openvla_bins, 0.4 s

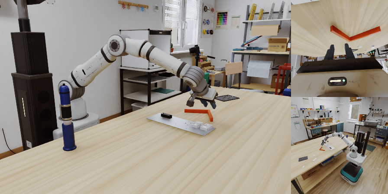R 308 39 1077, 49 55 67, -72 -18 67, 34. Base. Camera 1147, 0 -97 -25

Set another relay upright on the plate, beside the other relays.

128 129 127 128 130 128 78 211 127 123
